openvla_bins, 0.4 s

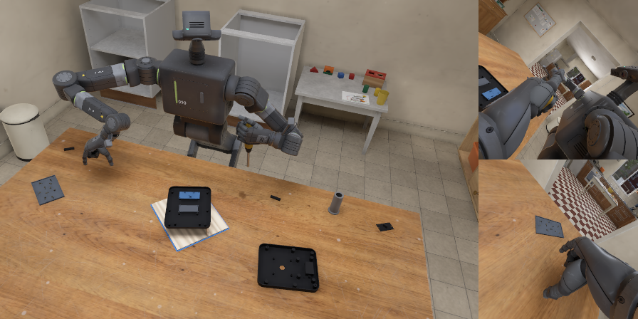R -581 14 1485, -7 76 64, -100 -2 -9, 61, tips 15 -5 124, 15 98 125, 6 43 74, -10 40 66, -21 39 59. L 6 -155 1416, -61 -61 52, 77 -28 57, 0, tips 66 -95 79, 22 -46 81, 5 -42 78, -11 -42 77, -29 -48 76. Base. Camera 1126, 7 -76 -65

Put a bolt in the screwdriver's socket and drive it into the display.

128 128 128 128 128 128 162 128 128 128 128 128 128 128 128 128 128 128 128 128 128 128 127 128 128 128 128 128 0 128 128 128 128 128 128 128 128 128 128 128 128 128 128 128 128 128 128
